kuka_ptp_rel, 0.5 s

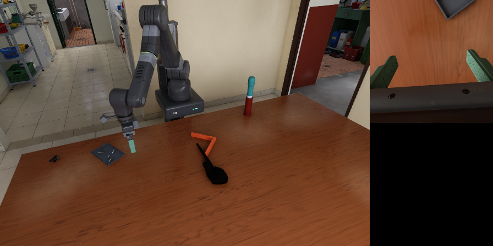R joints 35 47 79 0 54 55, 467 -367 92, -1 1 -100, -100 1 1, 108. Torso joints 420. Base. Camera 1305 -374 703, -80 25 -55, 33 94 -4

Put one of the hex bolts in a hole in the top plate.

PTP_REL {A1 10.22, A2 0.92, A3 -3.81, A4 0.44, A5 2.47, A6 -10.48}
